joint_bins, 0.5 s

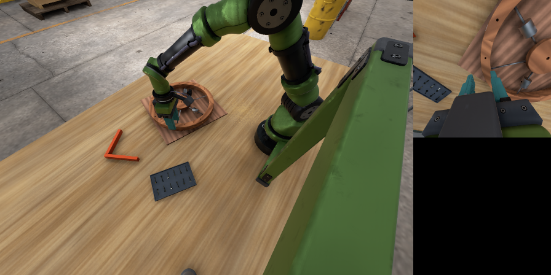R joints -51 33 -26 100 2 63 -29, 360 225 71, -5 0 -100, 49 -87 -3, 38. Camera 23 444 534, 34 -44 -83, -79 -61 0

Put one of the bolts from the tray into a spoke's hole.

127 140 132 90 124 207 159 66
